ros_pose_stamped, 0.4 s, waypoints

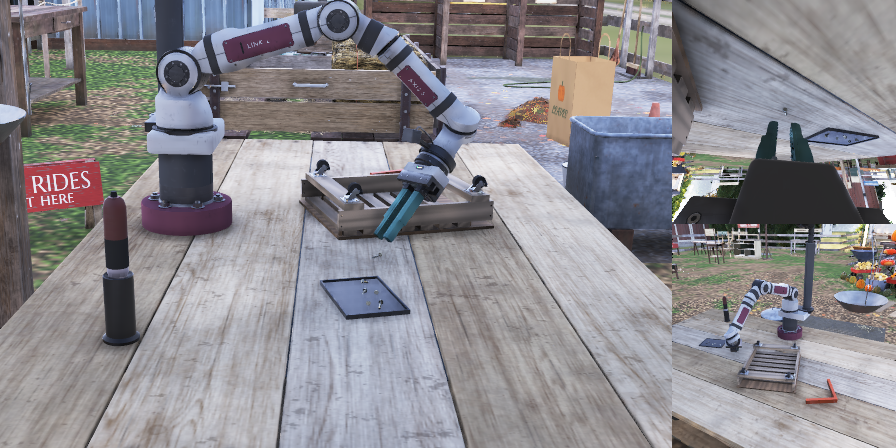R 369 -171 40, -55 -45 -70, 58 -81 7, 15. Camera 271 -1607 475, 1 96 -28, 100 0 2
pose: {position: {x: 0.3690, y: -0.1714, z: 0.0399}, orientation: {x: 0.883, y: 0.268, z: -0.355, w: 0.147}}
gripper: {position: 0.0146}

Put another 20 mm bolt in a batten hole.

pose: {position: {x: 0.3754, y: -0.1665, z: 0.0336}, orientation: {x: 0.825, y: 0.339, z: -0.419, w: 0.173}}
